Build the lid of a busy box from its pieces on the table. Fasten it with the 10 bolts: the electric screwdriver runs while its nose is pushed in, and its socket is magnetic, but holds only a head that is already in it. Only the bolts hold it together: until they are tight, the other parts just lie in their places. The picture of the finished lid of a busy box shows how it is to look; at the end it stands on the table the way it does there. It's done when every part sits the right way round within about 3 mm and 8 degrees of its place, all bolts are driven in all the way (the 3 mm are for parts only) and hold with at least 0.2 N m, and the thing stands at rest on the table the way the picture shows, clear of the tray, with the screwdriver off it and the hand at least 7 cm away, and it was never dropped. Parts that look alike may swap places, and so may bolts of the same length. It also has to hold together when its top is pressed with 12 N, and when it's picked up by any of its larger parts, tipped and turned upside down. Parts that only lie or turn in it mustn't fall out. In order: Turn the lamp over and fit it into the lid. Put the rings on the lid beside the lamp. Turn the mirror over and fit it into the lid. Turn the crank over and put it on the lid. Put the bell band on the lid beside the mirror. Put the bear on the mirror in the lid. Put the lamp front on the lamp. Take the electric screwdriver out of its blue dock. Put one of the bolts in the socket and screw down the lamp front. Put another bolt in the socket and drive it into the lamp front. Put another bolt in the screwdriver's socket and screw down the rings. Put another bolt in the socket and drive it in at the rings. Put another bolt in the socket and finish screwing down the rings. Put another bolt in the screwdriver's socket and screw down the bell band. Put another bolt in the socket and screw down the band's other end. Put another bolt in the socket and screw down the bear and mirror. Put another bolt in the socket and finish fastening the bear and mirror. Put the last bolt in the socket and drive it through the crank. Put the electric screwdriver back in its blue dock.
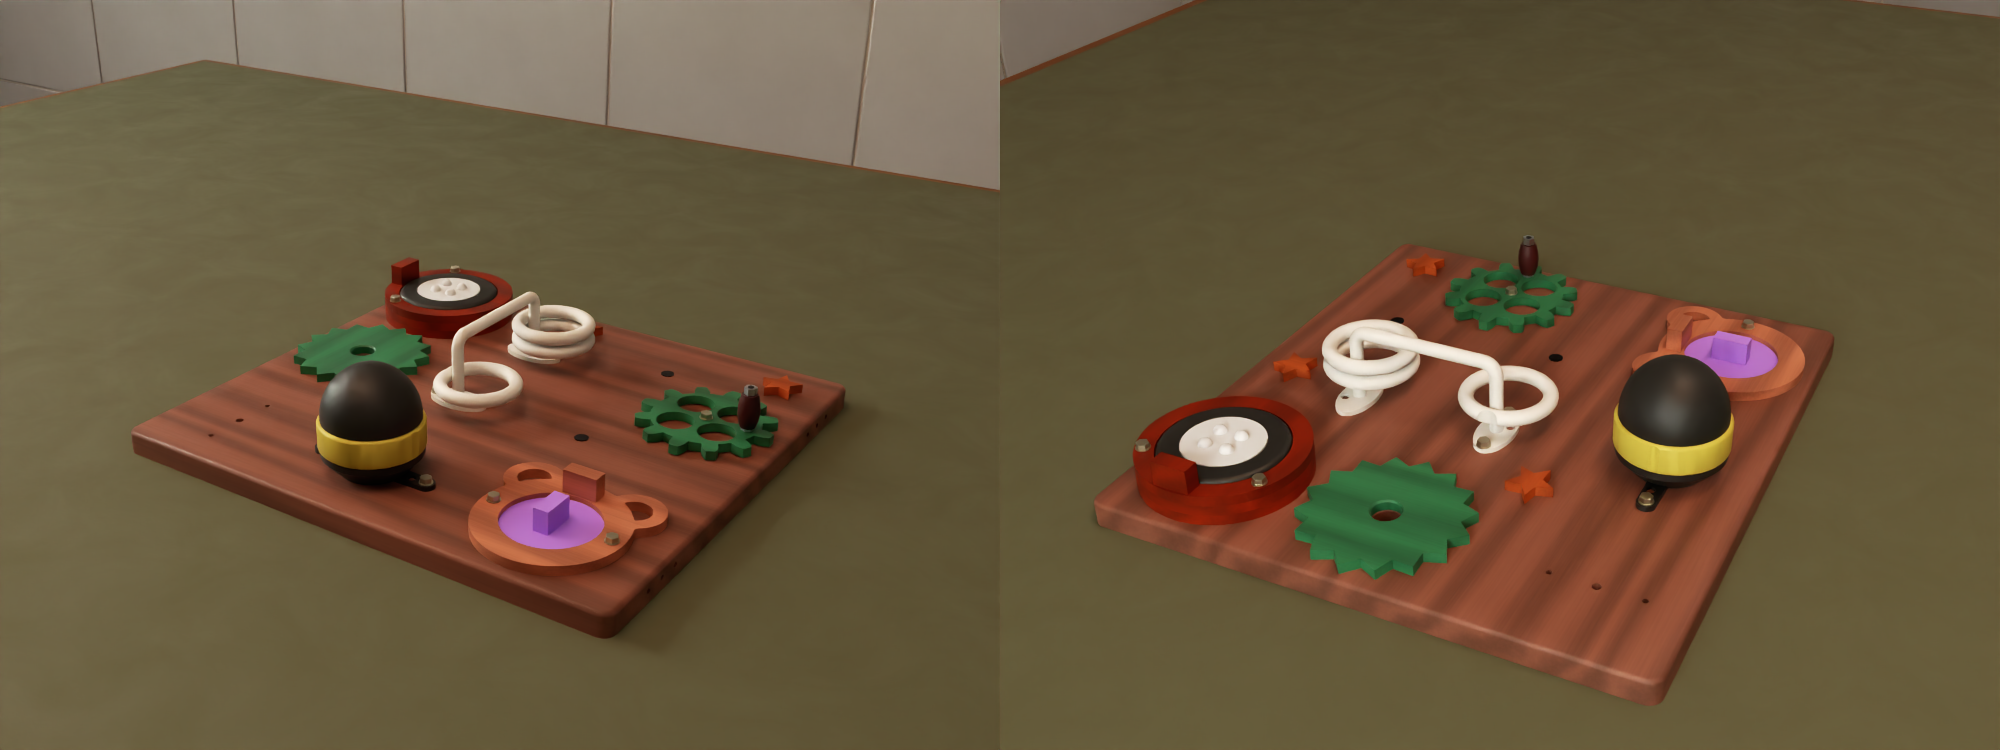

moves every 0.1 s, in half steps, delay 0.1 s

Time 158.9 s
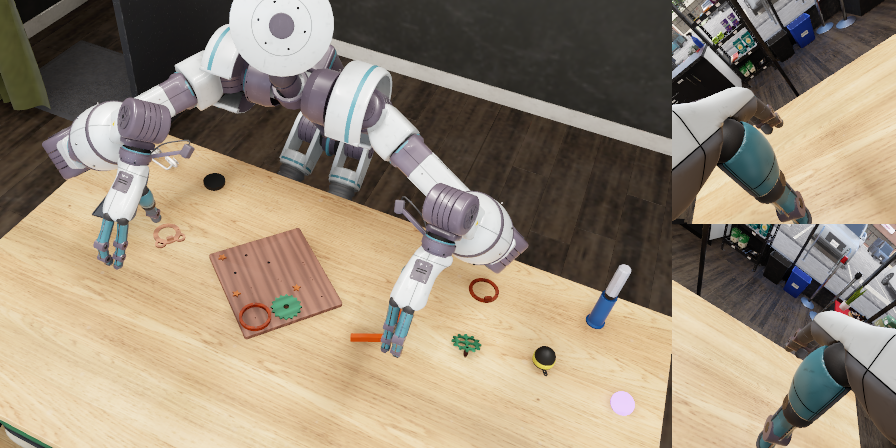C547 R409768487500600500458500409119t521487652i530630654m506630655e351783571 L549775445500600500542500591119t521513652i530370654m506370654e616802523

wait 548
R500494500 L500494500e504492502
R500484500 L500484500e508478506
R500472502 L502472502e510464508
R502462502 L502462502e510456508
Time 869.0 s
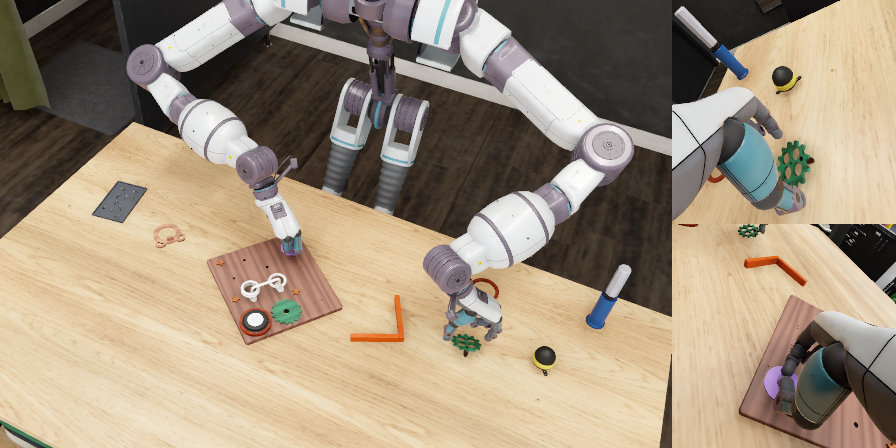C547 R488843552511599512543507410000t525548633i528570635m509555579e388772647 L600837479490600500401490491056t521495653i521390655m509446592e664741538

R498504500
R500504500
hold
R500502500
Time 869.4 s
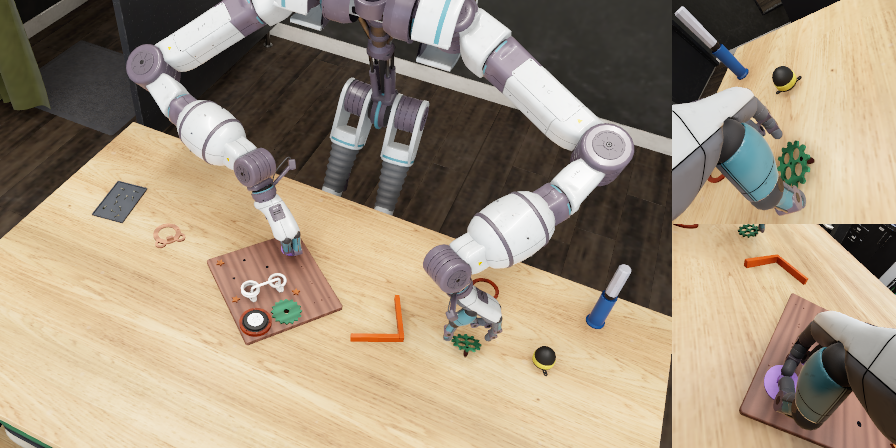C547 R488844552511599513543507410000t525548633i528570635m509555579e388772647 L600837479490599500401490491056t521495653i521390655m509446592e664741538

hold
hold
hold
hold
hold
Rt501505498
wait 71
Rt502505498
R500498500
R500498498500504500500
R498498498500510500500
R498500500500512500500
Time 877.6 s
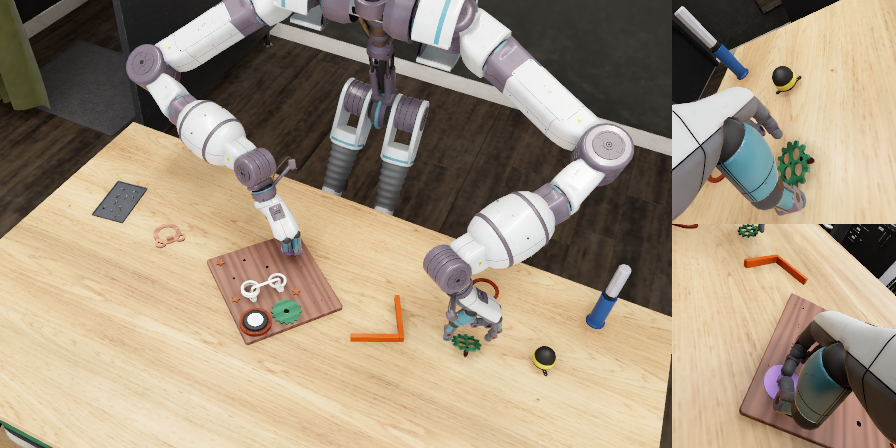C547 R488844551512599513541507409000t525548633i528570635m509555579e388773647 L600837479490599500401490491056t521495653i521390655m509446592e664741538

R498502500
R500504500t501506497
hold
hold
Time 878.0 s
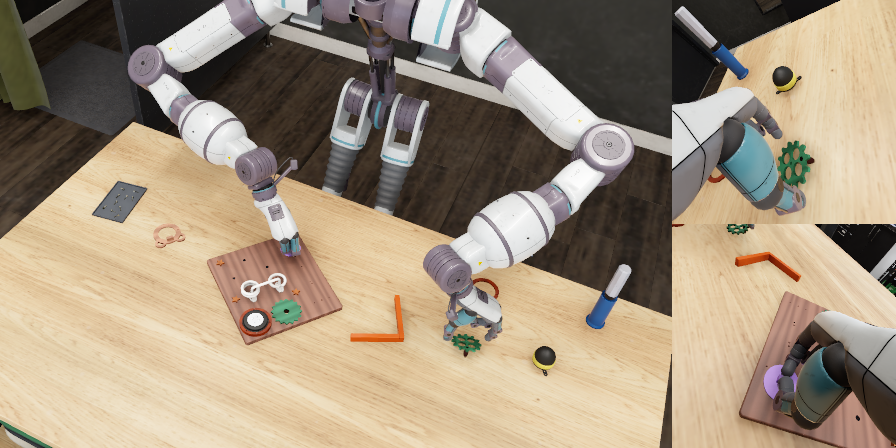C547 R487844551512599512537507407000t526548633i528570635m509555579e389774648 L600837479490599500401490491056t521495653i521390655m509446592e664741538

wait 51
Rt500506497
hold
hold
hold
hold
hold
hold
hold
hold
hold
hold
hold
hold
hold
hold
hold
hold
hold
hold
hold
hold
hold
hold
R500500500
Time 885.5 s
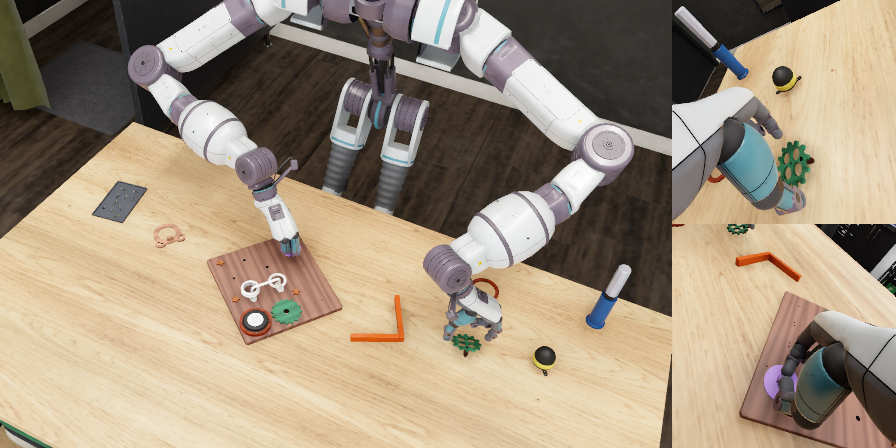C547 R487844551512599512537507407000t525548633i528570635m509555579e389774648 L600837479490599500401490491056t521495653i521390655m509446592e664741538

R500500500500498500500
R498498500500494498500
R498500500500494498500
hold
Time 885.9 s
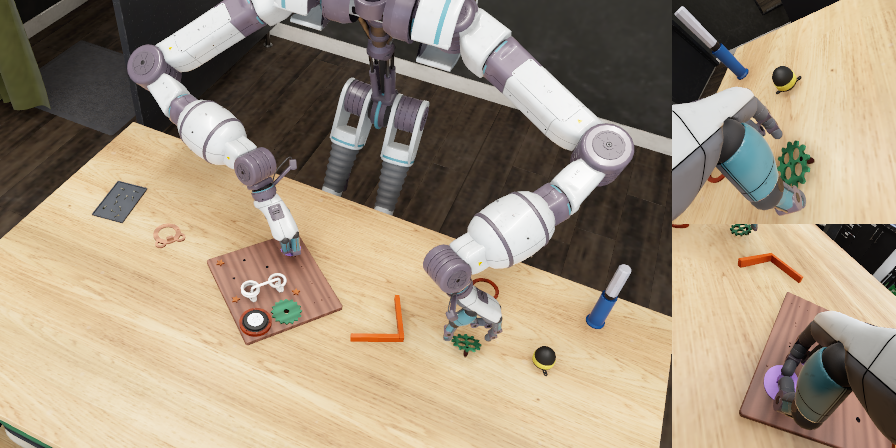C547 R487844551513598512539507408000t525548633i528570635m509555579e388773648 L600837479490599500401490491056t521495653i521390655m509446592e664741538

hold
hold
R500502498
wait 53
Rt501506497
hold
hold
hold
hold
hold
hold
hold
hold
hold
hold
hold
hold
hold
hold
hold
hold
hold
hold
hold
R500500500
R500498500
R500498500500502500500
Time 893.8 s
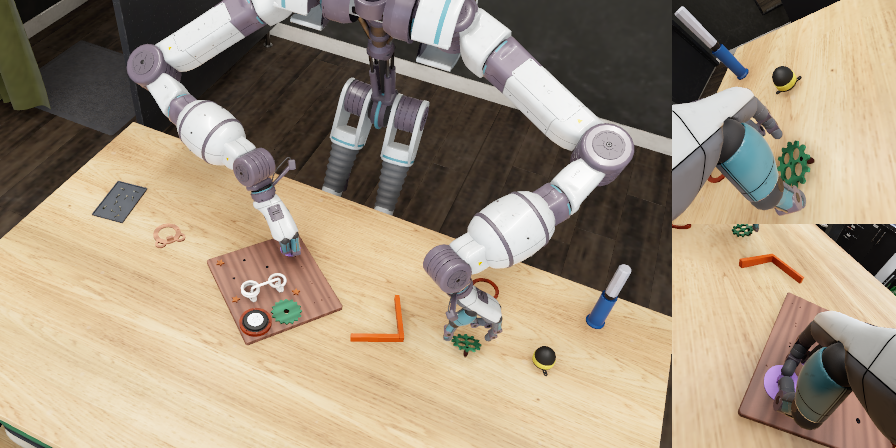C547 R487844551513598513540507408000t525548633i528570635m509555579e388773648 L600837479490599500401490491056t521495653i521390655m509446592e664741538

R502498502500506500500
R502500502500508500500
R500502502
R500504500
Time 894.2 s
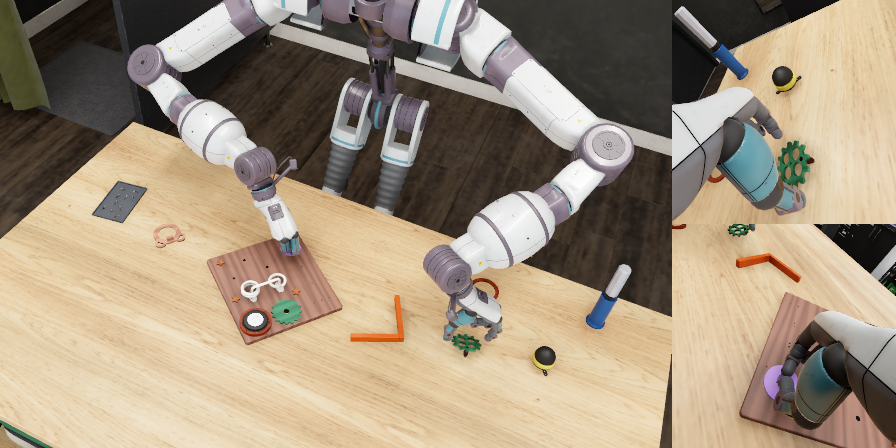C547 R487844551513598512536507407000t525548633i528570635m509555579e389774649 L600837479490599500401490491056t521495653i521390655m509446592e664741538

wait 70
Rt501505497i500496498
Rt500502499i500498499
Rt500499500i500501500
hold
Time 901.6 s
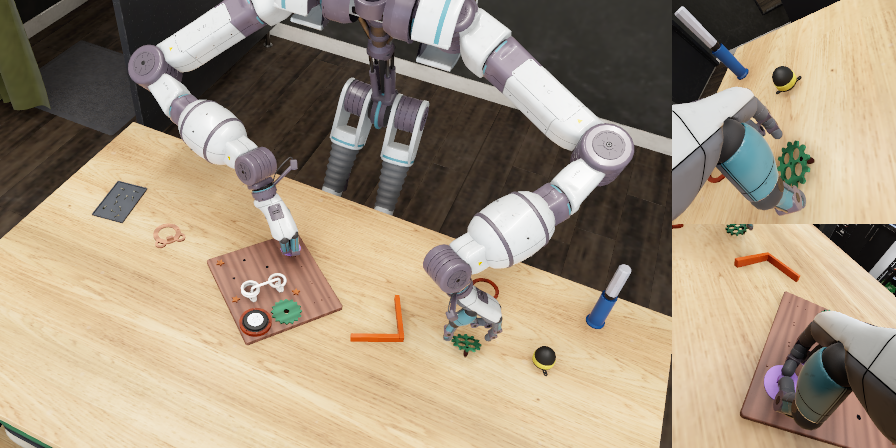C547 R487844551513598512536507407000t525547633i528571635m509555579e389774649 L600837479490599500401490491056t521495653i521390655m509446592e664741538

Rt500499500
Rt500498500i500502500
Rt500497500i500503500
Rt500493500i499506500m500499503
Rt500493500i499506500m500500507
Rm500500507
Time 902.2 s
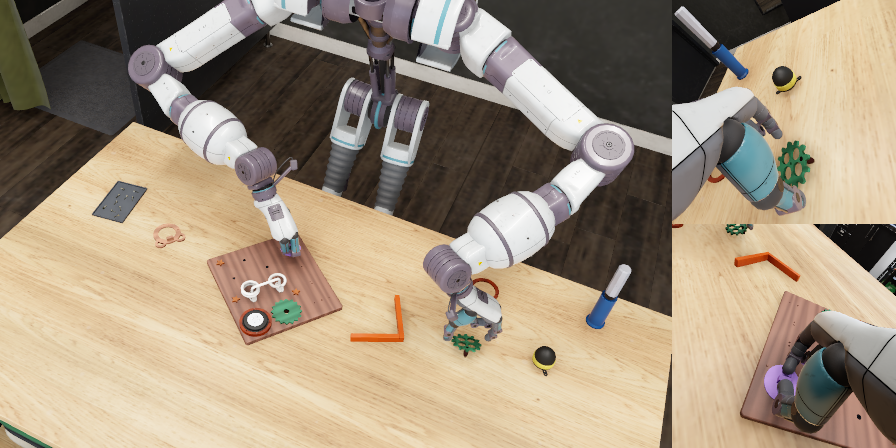C547 R487844551513598512536506407005t525541633i527577635m509555582e389774649 L600837479490599500401490491056t521495653i521390655m509446592e664741538

Rt499497500m500500508
Rm500500506
Rm500500505
hold
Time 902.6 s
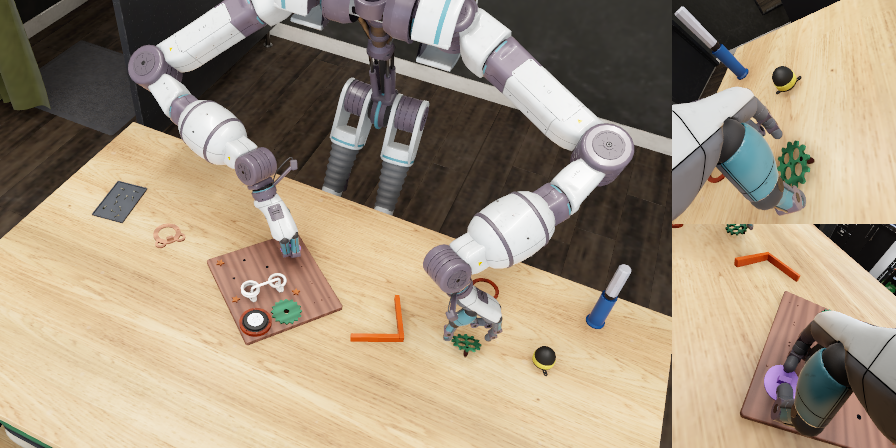C547 R487844551513598512536506407009t524538633i527578635m509555591e389774649 L600837479490599500401490491056t521495653i521390655m509446592e664741538

hold
hold
hold
Rm500500501
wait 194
L500504500
L498510500
L498518500
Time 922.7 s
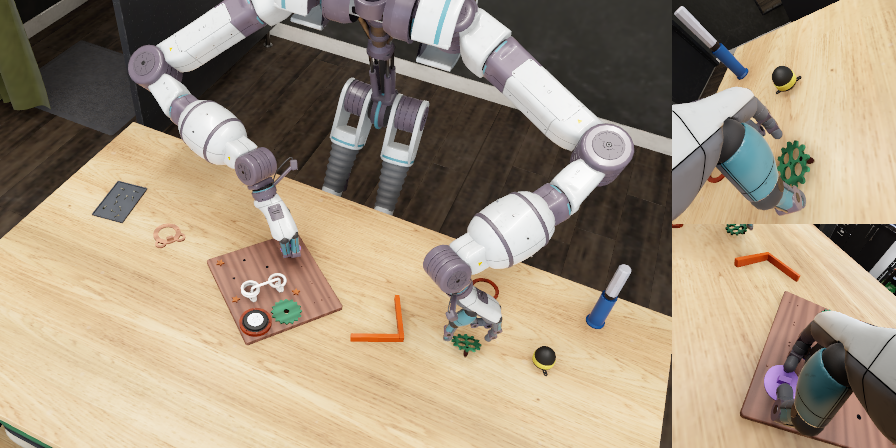C547 R487844551513598512536506407009t524537633i527578635m509555593e389774649 L600837479490599500401490491056t521495653i521390655m509446592e664741538

L498524500498500500500
L498524500
L498520502
L500512500
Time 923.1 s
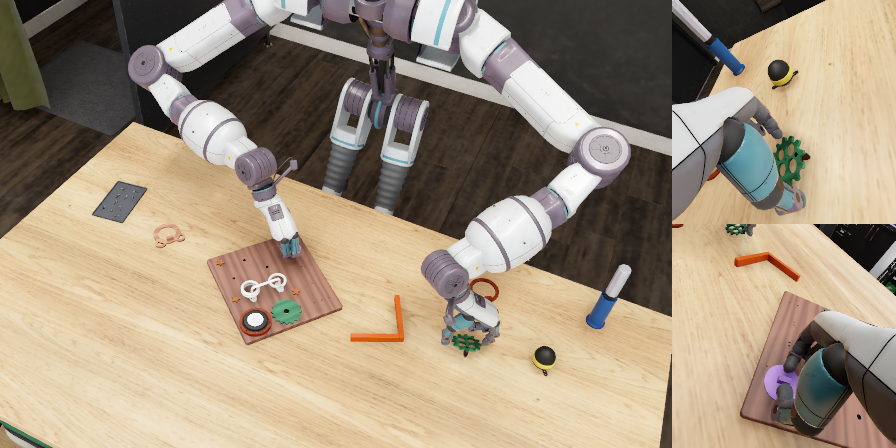C547 R487844551513598512536507407009t524537633i527578635m509555593e389774649 L600842479490599499401490491056t521495653i521390655m509446592e663744538

L500508500
hold
hold
Lt500497500i500501500
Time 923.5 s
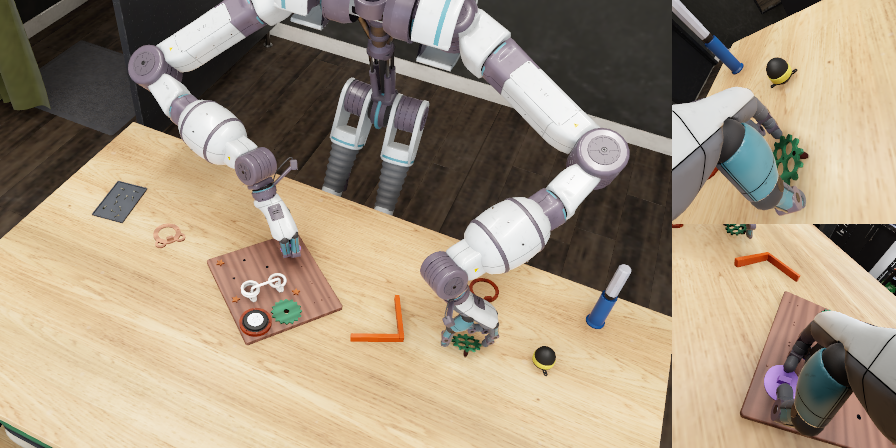C547 R487844551513598512536506407009t524537633i527578635m509555593e389774649 L600843479490600499401490491056t521494653i521390655m509446592e663744538

Lt500496500i500504500
Lt500495500i500503500
Lt500492500i501507500m500500497
Lm500501496
Lt500492500i501508500m500500496
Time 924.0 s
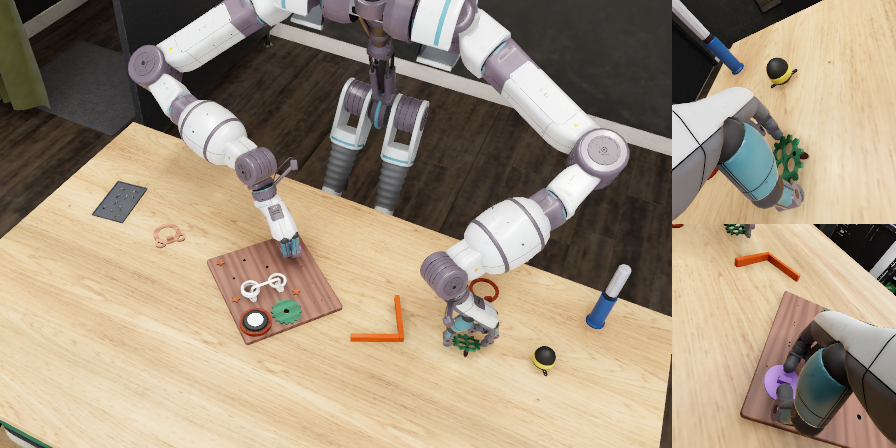C547 R487844551513598512536506407009t524537633i527578635m509555593e389774649 L600843479490600499401490491045t522486653i522395655m509446590e663744538

Lt500492500i500509500m500500496
Lt500502500i500501500m500499504
Lt500501500i500501500
Lt500497500i500504500m500500503
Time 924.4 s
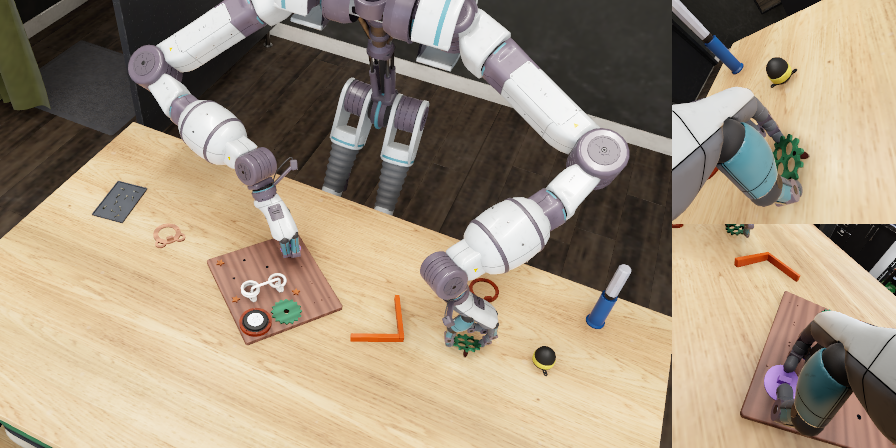C547 R487844551513598512536506407009t524537633i527578635m509555593e389774649 L600843479490600499401490491041t522484653i522399655m509446590e663744538

Lt500492500i500508500m500500496
hold
Lt500492499i501509499m500500496
Lt500492499m500500496
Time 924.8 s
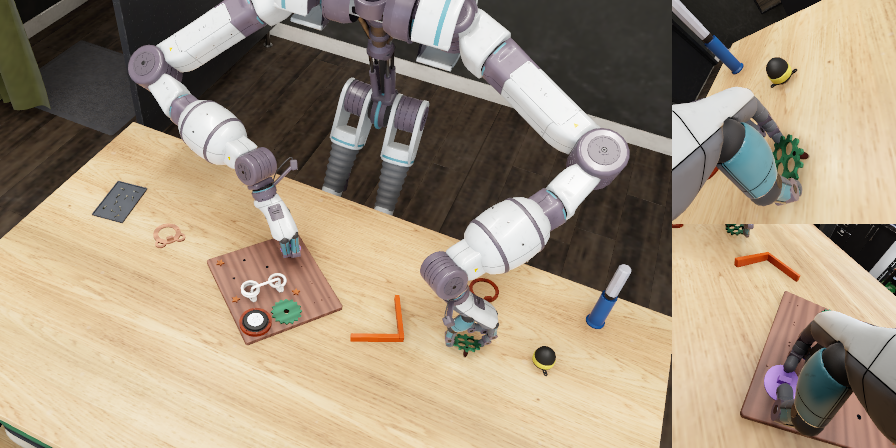C547 R487844551513598512536506407009t524537633i527578635m509555593e389774649 L600843479490600499401490491038t521482653i521401655m509446587e663744538

Lm500500496
Lt501491499m500500496
Lm500500496
Lm500500496
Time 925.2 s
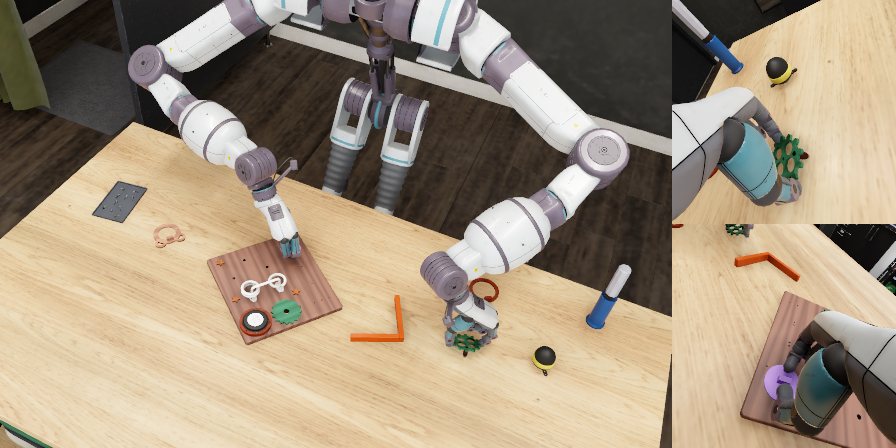C547 R487844551513598512536506407009t524537633i527578635m509555593e389774649 L600843479490600499401490491037t521481653i522401654m509446582e663744538

Lm500499497
hold
Lm500499499
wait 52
Lt500492500
hold
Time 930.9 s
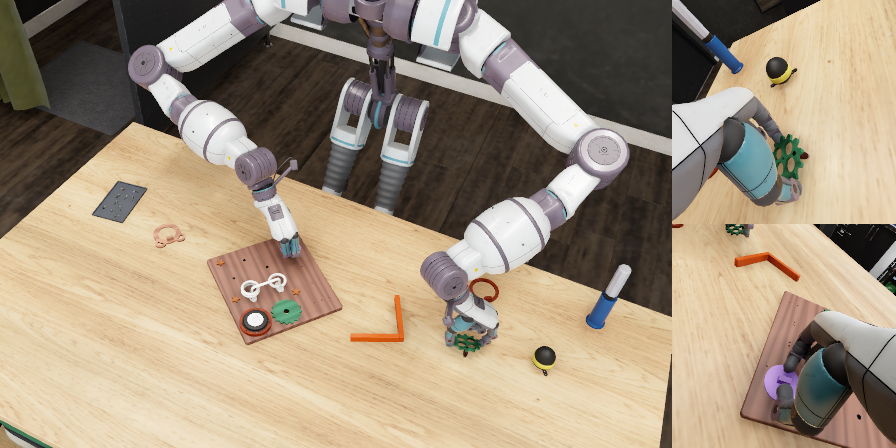C547 R487844551513598512536506407009t524537633i527578635m509555593e389774649 L600843479490599499401490491038t521481653i522401654m509444579e663744538

Lt500492499
hold
hold
hold
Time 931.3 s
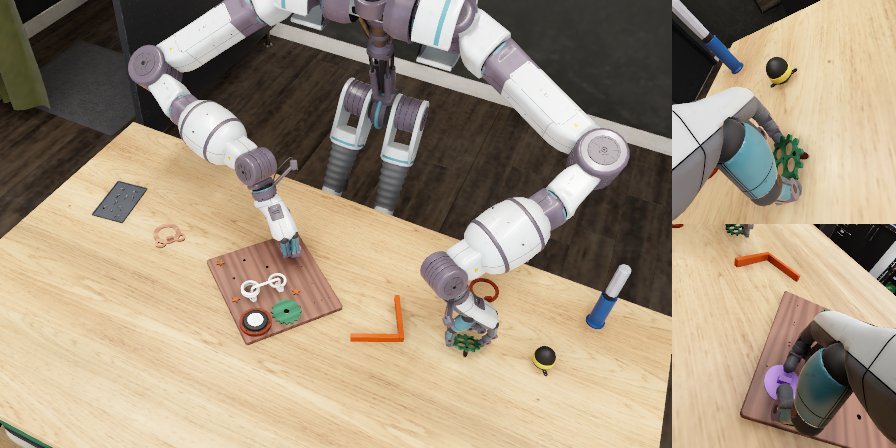C547 R487844551513598512536506407009t524537633i527578635m509555593e389774649 L600843479490599499401490491038t521482653i522401654m509444579e663744538

R500498500
R500494500
R500488500 L500500500
R500476500 L500496500
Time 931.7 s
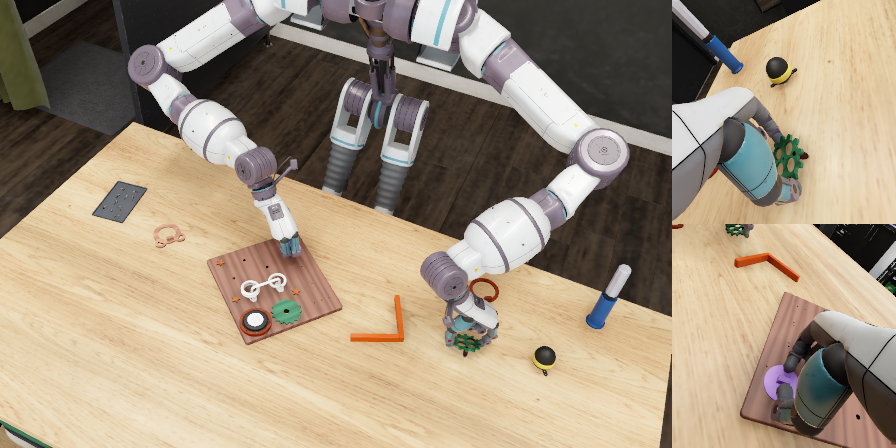C547 R487843551513598512536507407009t524537633i527578635m509555593e388773649 L600843479490599499401490491038t521482653i522401654m509444579e663744538

R500464500502500500500e490480492 L500488500
R498454496508506498500 L500476500
R498450490514514496500t500499500i499501500 L498464500500502500500
R501450482520520495500 L492450500496508500500
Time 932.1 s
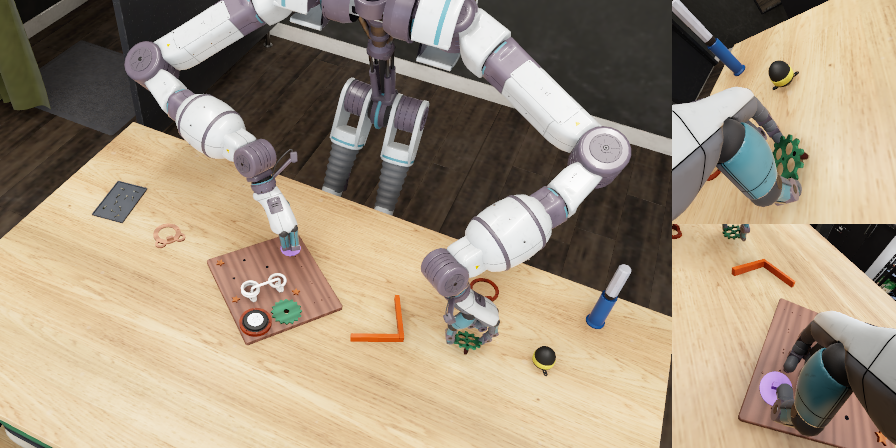C547 R487834551515598516532511406009t524537633i526579635m509555593e387770646 L599839479490599499401490492038t521482653i522401654m509444579e664742538

R501452478524522493500 L486434496490514502500
R497452476528524491500 L480424493482520505500
R497454478528526491500 L474422493478526507500
R497456474526526491500 L462432493478530507500
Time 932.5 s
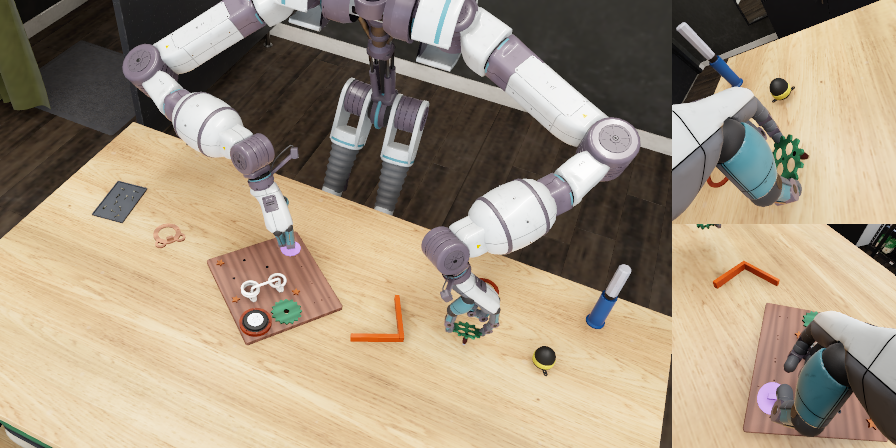C547 R487824547525592530516527405010t524537633i526579635m509555593e388768638 L595824477487599489401487507038t521482653i522401654m509444579e669737541

R499460474524524489500e503488462 L448446488478530509500e512478504
R499464468523524485500 L433464482478530513500
R501466466523524485500 L425476477479528515500
R501466464523524483500 L419486475479528515500
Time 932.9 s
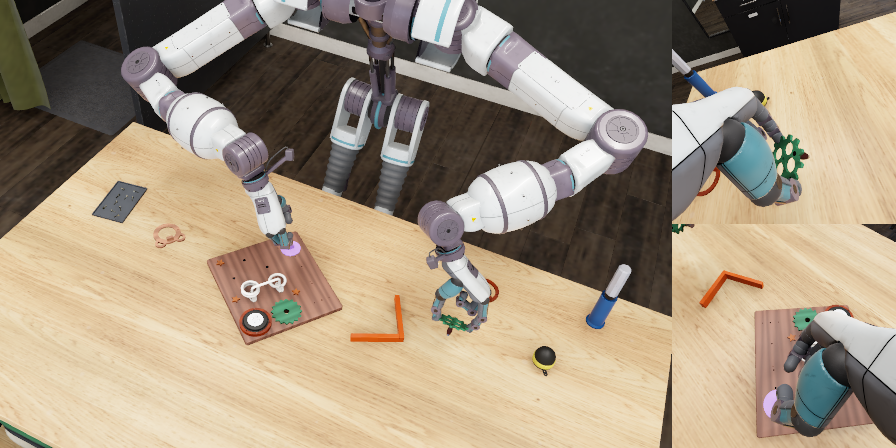C547 R488816541540583539503541409010t524537633i526579635m509555593e389766631 L582815473476595479406482529038t521482653i522401654m509444579e669734541

R501468464521524481500 L415492475479530515500
R499472464519524479500 L415498477479530517500
R499472462517524479500 L415498479479530517500
R499472462517524477500 L415496483479530517500e488510492
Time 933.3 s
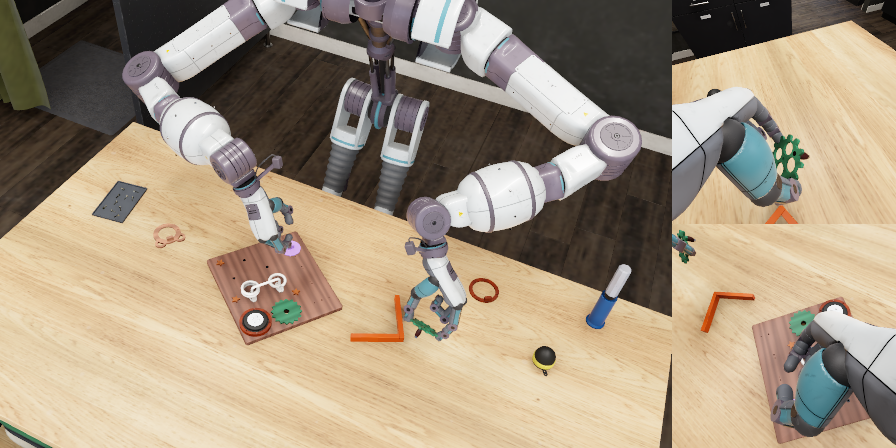C547 R489809534558570542495554416010t524537633i526579635m509555593e391767627 L564814468461588473417479551038t521482653i522401654m509444579e666738539

R497474462517524477500 L416492489479530519500t501492500
R497474462517526475500 L420488499481530521500
R499476462515526474500 L425486513485530522500
R499476462515524474500 L429480526487528524500t501492499
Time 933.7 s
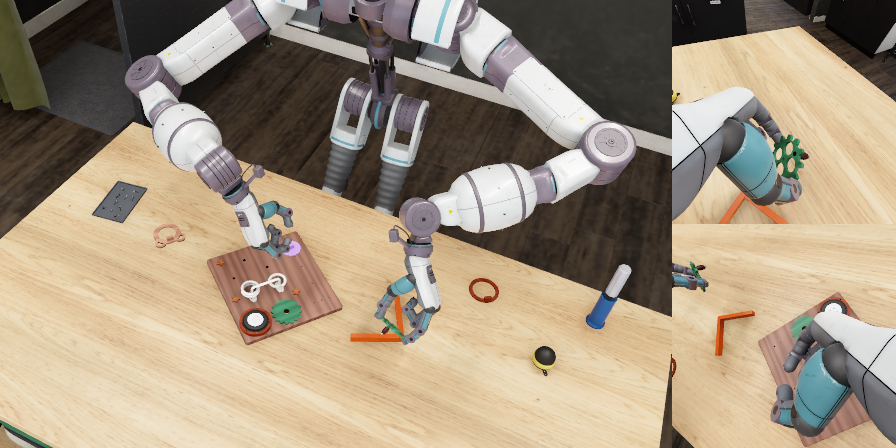C547 R489803526576554537492565424010t524537633i526579635m509555593e393769626 L547811468444578472432476570038t521481653i522402654m509444579e665740538

R499476460515524476500 L433474536487528526500e512496510
R499478460517524477500 L436472546489530526500
R501480462517526475500 L440470552491530526500
R501480462515526474500e508512496 L442472558493530526500
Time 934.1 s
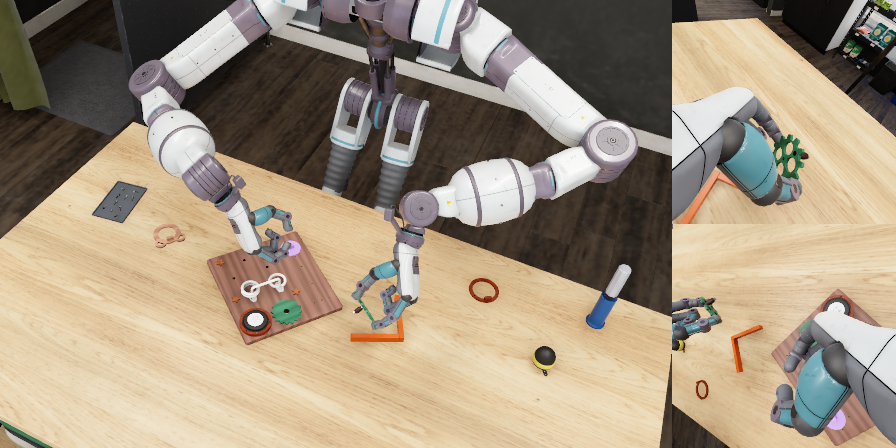C547 R490798518587538530491573433010t524537633i526579635m509555593e395771625 L534805475429567478450473582038t522481653i522401654m509444579e666739539

R503478462515526474500 L440470560493530526500
R503474462515524476500 L440468560493530528500
R503476464517524477500 L440466560493530528500e508502508
R505476464515524476500 L444468554493528526500
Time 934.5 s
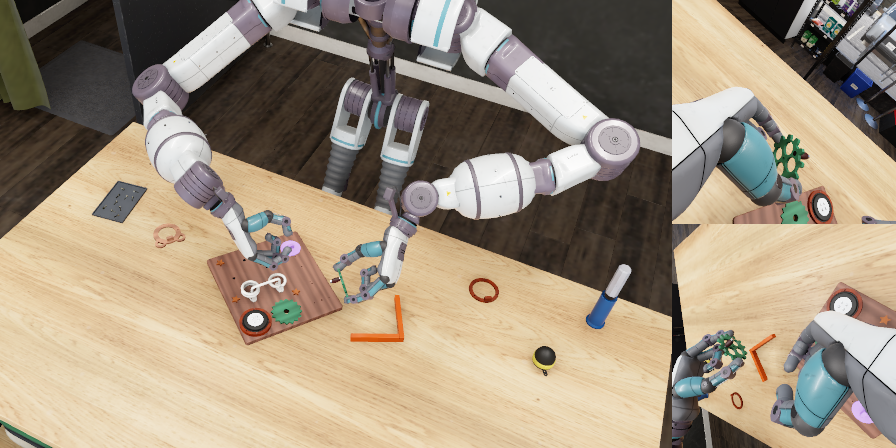C547 R491793510597519517494582442010t524537633i526579635m509555593e397774624 L521798488416553491473471592038t522481653i522402654m509444579e668740542

R505480468513522478500 L448472548493526522500
R505484472511518480500 L457482541495522518500
R503484478509514484500 L465484531497518516500
R503488484506510490500 L475490521498514512500
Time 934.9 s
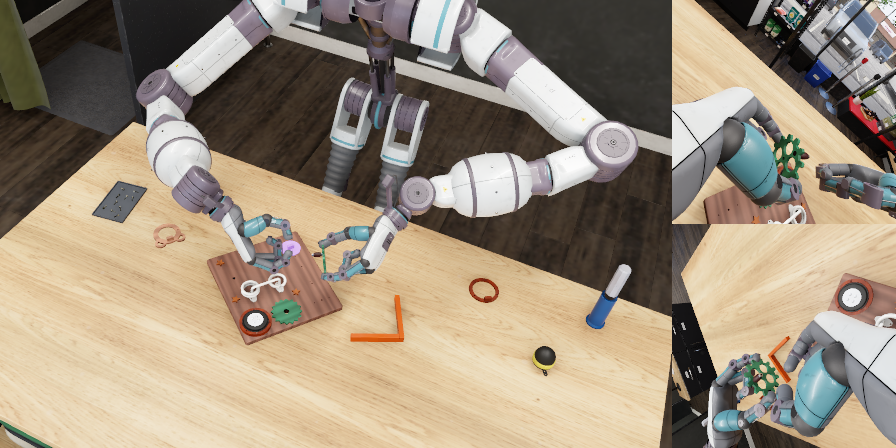C547 R492787503600502503500587451010t524537633i526579635m509555593e400777623 L510792499408540505494473596038t522481653i522402654m509444579e668743542

R500492492504508494500 L486494514498508508500
L494496506500504504500
R500500500
hold
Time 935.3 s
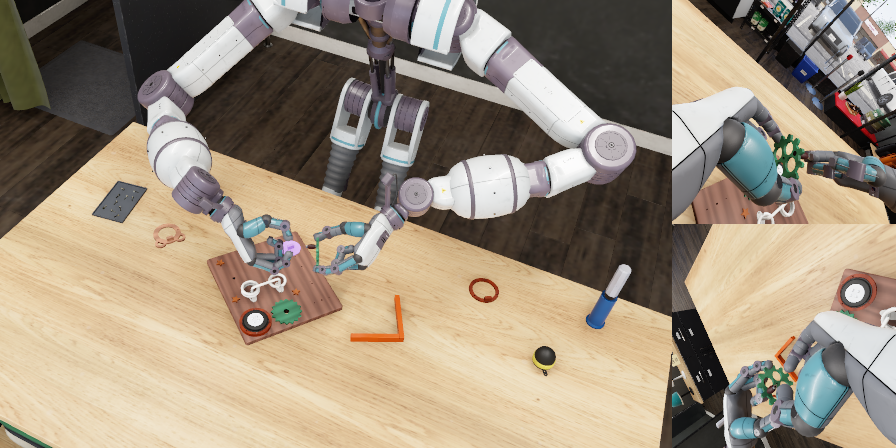C547 R492786501600500500500588453010t524537633i526579635m509555593e400778623 L508790501407537509499474597038t522481653i522402654m509444579e668744542

hold
hold
hold
hold
hold
hold
hold
hold
hold
hold
hold
hold
hold
hold
hold
hold
hold
hold
Lt500492499
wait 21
R502500500
R506500500
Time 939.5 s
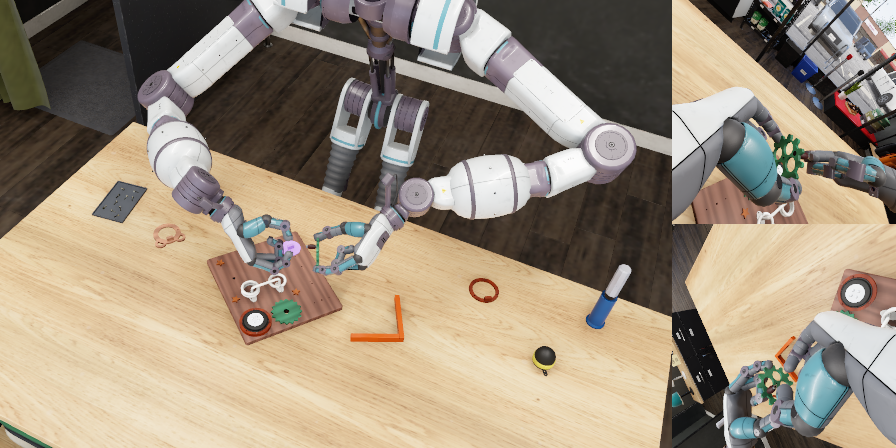C547 R492786501600500500500588453010t524537633i526579635m509555593e400778623 L508790500407537509499474597038t521481653i522401654m509444579e668744542

R514500500500500498500
R522500501500500496500
R530500501500500496500
R536500501500500496500
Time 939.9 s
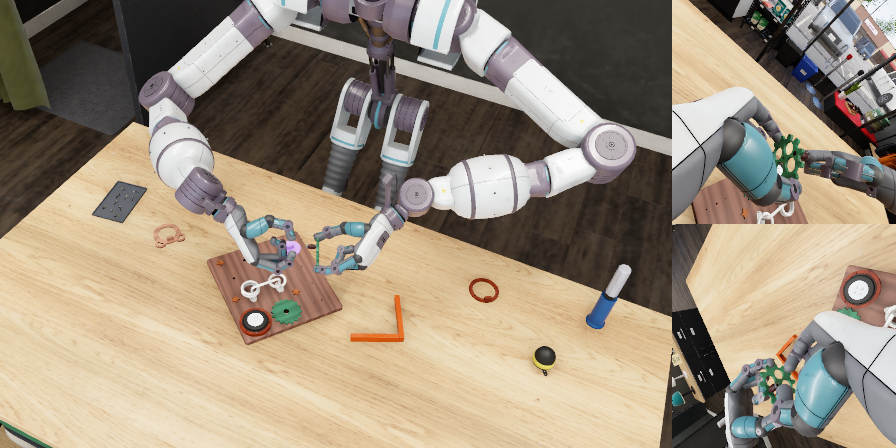C547 R495786501600498500502588453010t524537633i526579635m509555593e401779622 L508790500407537509499474596038t521481653i522401654m509444579e668744542

R538500501500502494500
R536502499500502494500
R528500499
R520500499500500498500
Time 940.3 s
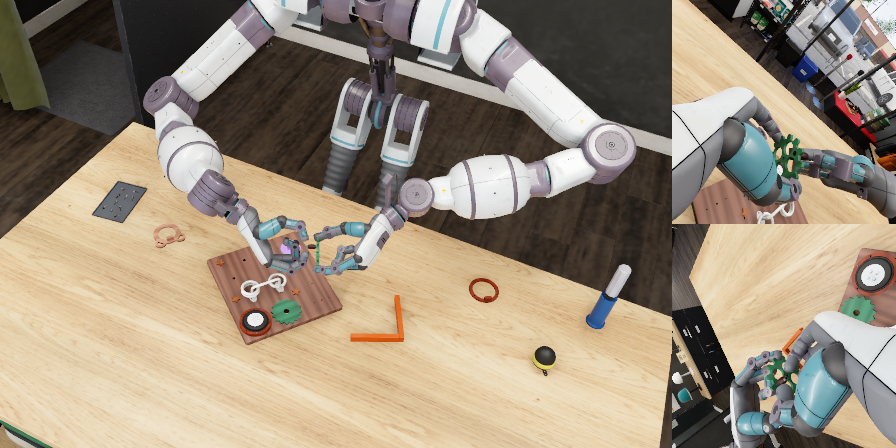C547 R503786501600495499504588453010t524537633i526579635m509555593e404782621 L508790500407537509499474596038t521481653i522401654m509444579e668744542

R512500500
R508502500 Lt501492499
hold
hold
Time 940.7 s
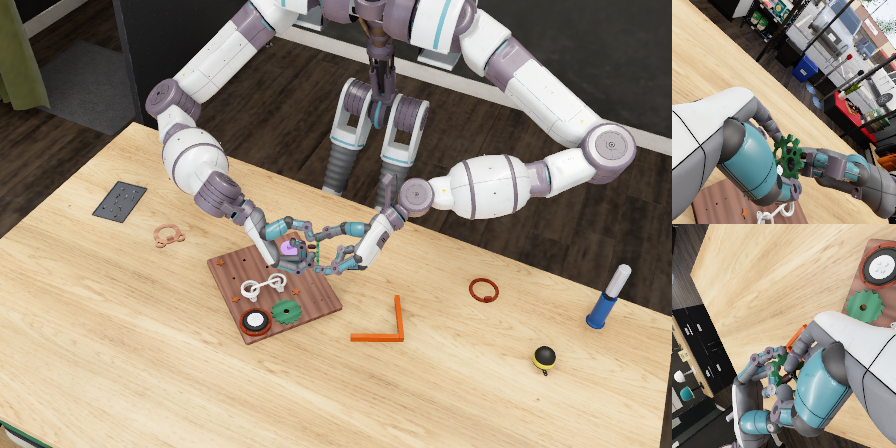C547 R505786501600494499505588453010t524537633i526579635m509555593e405782621 L508790500407537509499474597038t521481653i522401654m509444579e668744542

Rt500501500i500499500
hold
Rt500503499i500498499m500500499
Rt501504498i501496498m500499496
Rt501505498i501495498
Rm500500496
Rt500503500i500497500m500500496
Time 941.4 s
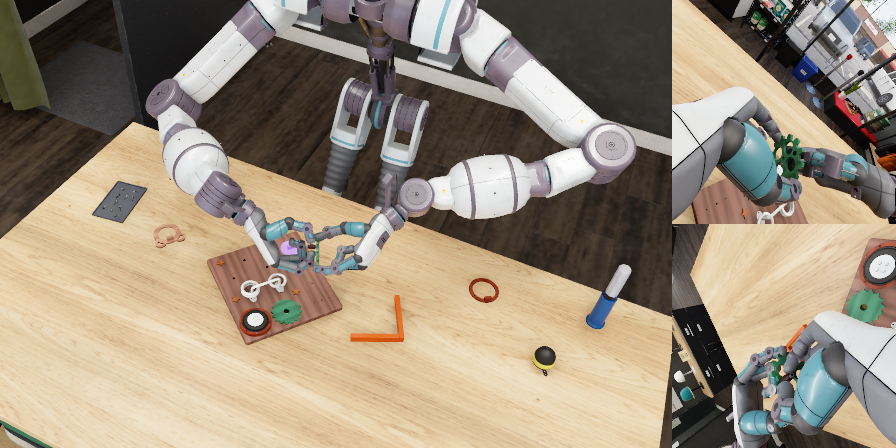C547 R505786501600494499505588453002t525542631i527574634m509554589e405782621 L508790500407537509499474597038t522481653i522401654m509444579e668744542

Rt500503500i500498500m500500496
Rt500503500i500498500m500500496
Rt500504499i500497499m500500496
Rm500500496
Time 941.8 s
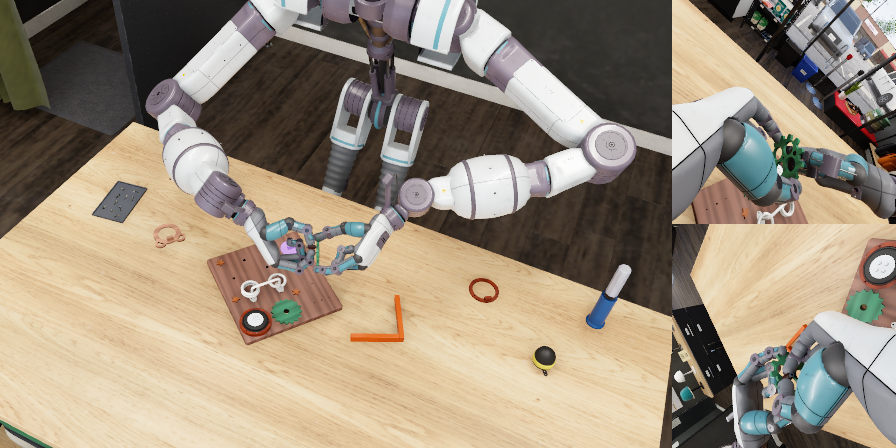C547 R505786501600494499505588453000t525544632i527572634m509554584e405782621 L508790500407537509499474596037t522481653i522401654m509444579e668744542

Ri500497499m500500496
Rm500501497
Rt500504499
Ri500497499m500501499
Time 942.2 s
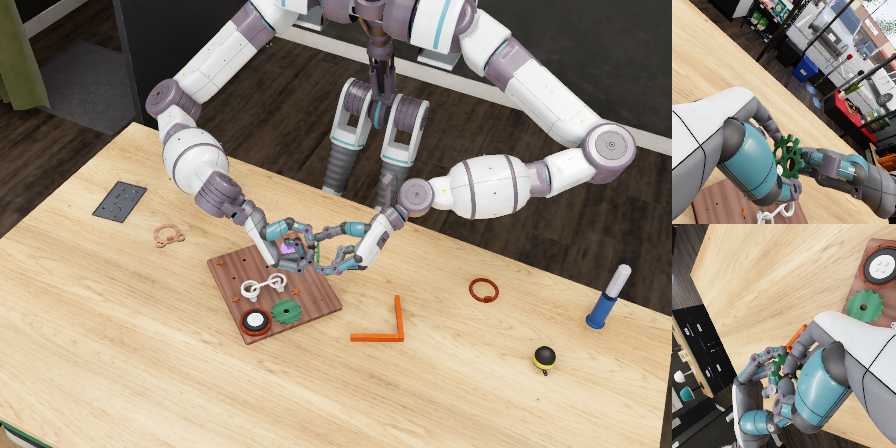C547 R505786501600494499505588453000t525544632i527572634m509555579e405782621 L508791500407537509499474596037t522481653i522401654m509444579e668744542

hold
Ri501496499
hold
hold
Rt500505499
hold
hold
Rt501504498
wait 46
Rt501505499
hold
hold
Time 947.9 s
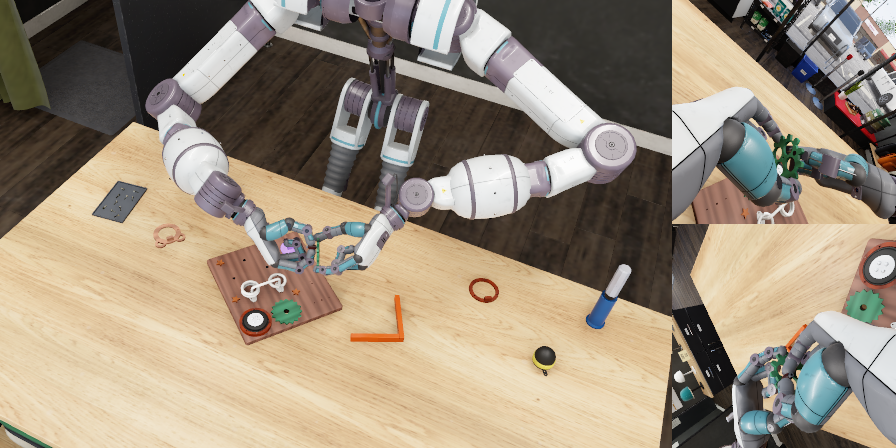C547 R505786501600494499505588453000t525545633i528572634m509556579e405782621 L508790500407537509499474596037t521481653i521401654m509444579e668744542

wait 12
Lt501495500i501506500
Lt500499500i500502500
Rt501505498 Lt500501500i500499500
hold
Lt500501500i500499500
